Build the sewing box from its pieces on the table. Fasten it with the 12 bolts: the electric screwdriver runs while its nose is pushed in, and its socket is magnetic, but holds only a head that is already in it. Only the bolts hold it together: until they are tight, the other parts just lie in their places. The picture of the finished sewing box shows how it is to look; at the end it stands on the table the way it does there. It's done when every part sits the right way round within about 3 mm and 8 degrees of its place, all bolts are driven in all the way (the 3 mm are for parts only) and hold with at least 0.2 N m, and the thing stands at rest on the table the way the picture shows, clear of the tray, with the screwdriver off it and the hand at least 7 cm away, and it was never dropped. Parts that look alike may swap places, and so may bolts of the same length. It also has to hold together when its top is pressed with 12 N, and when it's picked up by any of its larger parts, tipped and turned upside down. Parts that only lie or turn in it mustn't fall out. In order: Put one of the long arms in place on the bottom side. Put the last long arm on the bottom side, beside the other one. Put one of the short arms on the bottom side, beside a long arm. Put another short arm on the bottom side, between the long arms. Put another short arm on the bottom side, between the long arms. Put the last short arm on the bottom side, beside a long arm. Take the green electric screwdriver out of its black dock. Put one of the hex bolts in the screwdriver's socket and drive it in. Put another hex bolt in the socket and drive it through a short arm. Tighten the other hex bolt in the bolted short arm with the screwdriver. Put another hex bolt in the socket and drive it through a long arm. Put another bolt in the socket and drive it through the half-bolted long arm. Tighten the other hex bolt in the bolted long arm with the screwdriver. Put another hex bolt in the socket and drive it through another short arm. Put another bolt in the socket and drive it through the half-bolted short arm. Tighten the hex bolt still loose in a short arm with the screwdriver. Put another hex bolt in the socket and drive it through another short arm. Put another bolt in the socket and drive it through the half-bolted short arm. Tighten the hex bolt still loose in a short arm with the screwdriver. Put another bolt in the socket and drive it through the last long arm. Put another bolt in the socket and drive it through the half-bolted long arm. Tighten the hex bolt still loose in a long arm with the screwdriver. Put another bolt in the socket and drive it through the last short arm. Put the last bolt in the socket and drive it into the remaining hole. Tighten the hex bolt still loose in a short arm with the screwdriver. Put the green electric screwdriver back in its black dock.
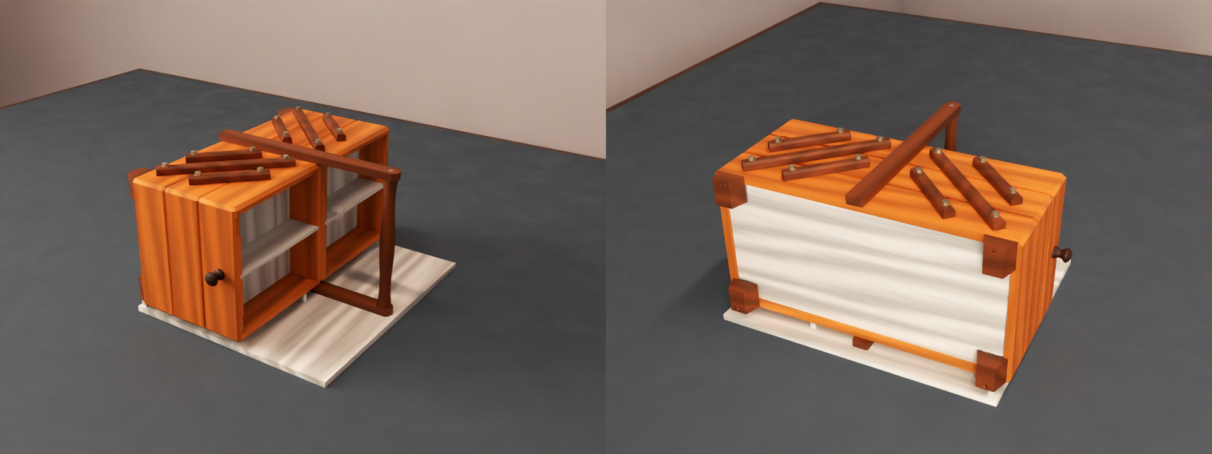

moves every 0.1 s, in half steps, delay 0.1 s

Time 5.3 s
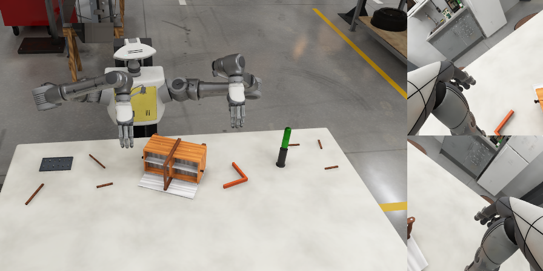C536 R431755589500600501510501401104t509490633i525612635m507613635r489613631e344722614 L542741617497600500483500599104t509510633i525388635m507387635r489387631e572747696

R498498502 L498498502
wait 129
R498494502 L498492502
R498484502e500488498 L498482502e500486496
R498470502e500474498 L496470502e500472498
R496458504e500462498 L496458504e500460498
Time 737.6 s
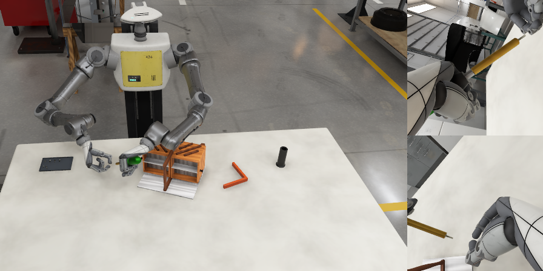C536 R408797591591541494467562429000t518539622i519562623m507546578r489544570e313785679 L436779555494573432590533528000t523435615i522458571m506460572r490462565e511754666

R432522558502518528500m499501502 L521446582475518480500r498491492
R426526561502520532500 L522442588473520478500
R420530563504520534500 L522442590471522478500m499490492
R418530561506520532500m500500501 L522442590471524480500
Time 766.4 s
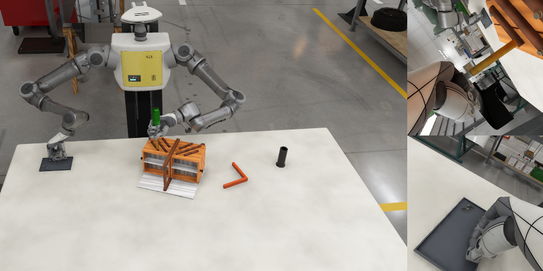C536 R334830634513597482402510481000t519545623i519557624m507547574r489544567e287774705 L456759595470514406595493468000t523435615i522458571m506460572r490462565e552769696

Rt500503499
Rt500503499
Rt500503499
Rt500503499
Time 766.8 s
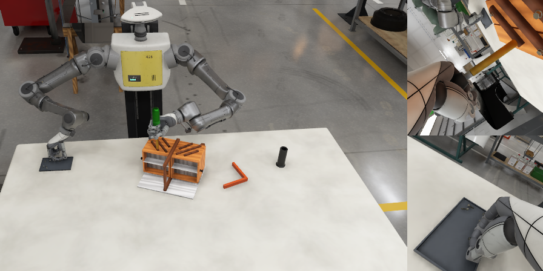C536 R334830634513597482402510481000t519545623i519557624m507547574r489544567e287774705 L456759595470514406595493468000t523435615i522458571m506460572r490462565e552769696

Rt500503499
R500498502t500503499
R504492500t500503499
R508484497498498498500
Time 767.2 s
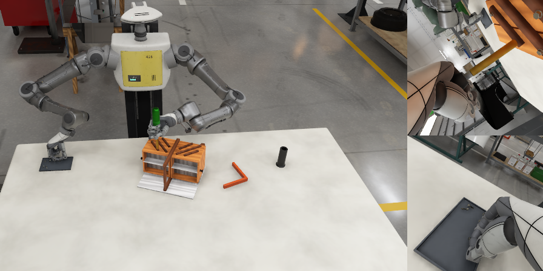C536 R333830634513597482402510481000t519545623i519557624m507547574r489544567e287774705 L456759595470514406595493468000t523435615i522458571m506460572r490462565e552769696

R523476487495494492500i500498499
R546470477489488485500t500503499 L500502504
R562468468485484481500t500503499 L500496504
R571468463485480477500t500503499 L502488502m500490492
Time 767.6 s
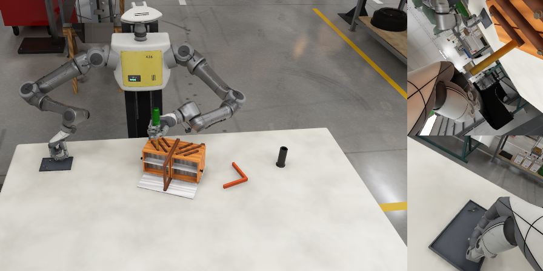C536 R343824628524594477406517472000t519546623i519558624m507547574r489544567e288775703 L456759595470514406595493468000t523435615i522458571m506460572r490462565e552768696

R575472461486478473500t500503499e513510483 L500482500i502493490
R577474459484478471500t500503499 L498474498500498502500
R577474459484480471500t500502499 L491472481512492503500
R577478459486480471500t500502499 L481480457526484506500
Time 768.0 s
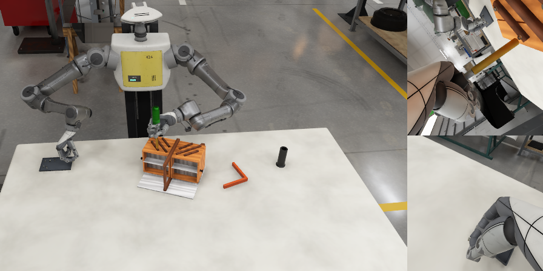C536 R362818618546584473416532456000t519546623i519558624m507547574r489544567e292778699 L456756592472517405596495471000t523435615i522458571m506460572r490462565e552763693

R579480455488478469500t500502499e526522478 L470490434537478510500
R579480455488478469500t500502499 L465504420545474515500i501493490
R577480457490478469500t500502499 L464514411547470519500
R575480457490478469500t500502499 L464520409547470521500i500493490
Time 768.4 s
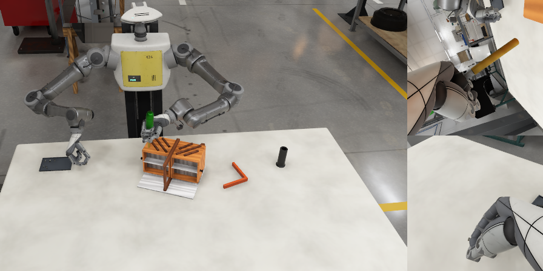C536 R379814609565572476431543442000t519546623i519558624m507547574r489544567e298783694 L451758577484539409599510487000t523435615i522458571m506460572r490462565e541746679

R575482455492480467500t500502499 L466522410547470523500
R577482455494480468500t500502499e540518469 L466524408544470525500
R577482457494480470500t500502499 L468524412540470525500
R573482461496482472500t499502499 L469524418534472524500r498491493
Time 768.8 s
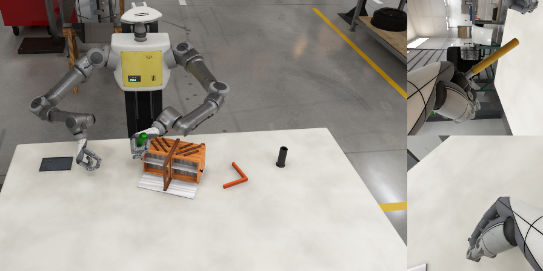C536 R398809599583553485453554430000t519546622i519558624m507547574r489544567e307787688 L444767557493566425595527515000t523435615i522458571m506460572r490462565e519743666

R556486470497486478500t499502499 L476518438525478522500
R533490484497492486500t499502499 L486506467513486513500
R514494497498496494500t499502499 L495500490506492504500
R506496502t499502499
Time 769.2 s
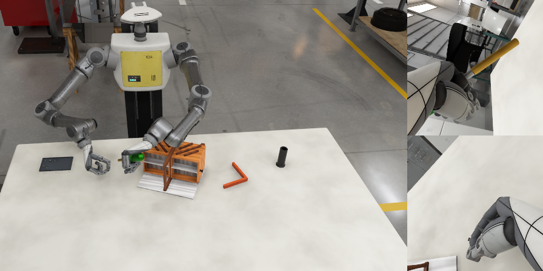C536 R409806594591541493467559426000t519546622i519558624m507547574r489544567e311789684 L440772546493577436588535533000t523435615i522458571m506460572r489462565e505743662

Rt499502499
Rt499502499
Rt499502499 Lr499491493
R502498502t499502499 L502496504
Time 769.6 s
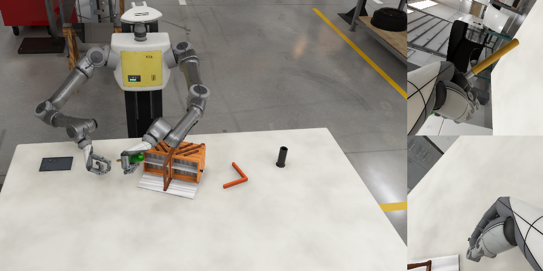C536 R409806593591541493468559426000t519546622i519558624m507547574r489544567e312789684 L439772546493577436587535533000t523435615i522458571m506460572r489462565e504743662

Rt499502499
Rt499502499 Lr500491492
Rt499502499
Rt499502499
Rt499502499
Rt499502499
Rt499502499 Lr499491493
Rt499502499
Rt499502499
Rt499502499
Rt499502499
Rt499502499
Rt499502499
Rt499502499
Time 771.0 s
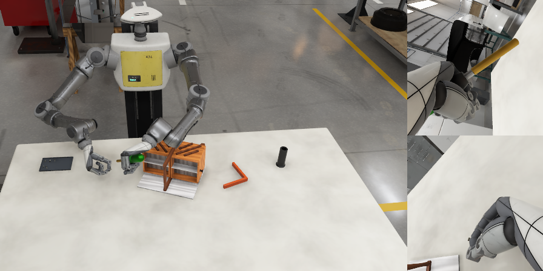C536 R409806593591541493468559426000t519546622i519558624m507547574r489544567e312789684 L439772546493577436587535533000t523435615i522458571m506460572r490462565e504744662

Rt499502499
Rt499502499i500497499
Rt499502499
Rt499502499 Lr498491493
R502496502t499502499
R504492498t499503499 L499498508
R508484495t499503499 L497504512i500493489
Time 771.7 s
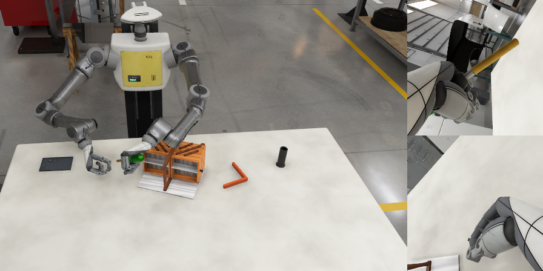C536 R409806593591541493468559426000t519546622i519557624m507547574r489544567e312789683 L439772546493577436587535533000t523435615i522458571m506460572r489462565e505744662

R513472489t499503499 L493516520500502500500r499491493
R517460481t499502499 L488524523
R519456479t499502499 L486530525
R517460481t499502499 L484530527
